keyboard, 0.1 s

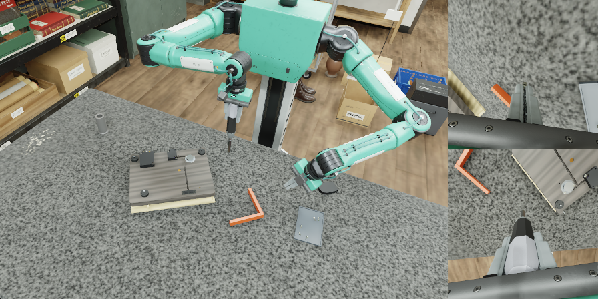R 71 701 896, -1 100 0, -95 -1 32, 32. L 299 914 767, -45 87 21, 57 46 -68, 2. Base. Camera 1751, 4 69 72, 100 -6 0

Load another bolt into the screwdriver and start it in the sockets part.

R> d17 r2 s3 x10 L> a7 r1 w7 i5 q6 j1 x1
